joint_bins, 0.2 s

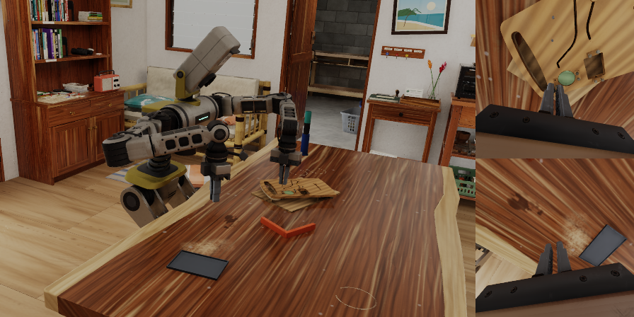R joints 82 81 -69 119 -85 102 -12, 351 -354 131, 1 -1 -100, 77 -64 1, 10. L joints 98 21 -100 92 -81 79 162, 451 34 76, 0 -7 -100, 100 4 0, 6. Torso joints 286. Base. Camera 888 -1469 669, -37 88 -31, 91 41 6

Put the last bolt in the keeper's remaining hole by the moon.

128 128 126 129 127 127 128 23 130 130 121 130 130 121 127 1 130 128 128 128
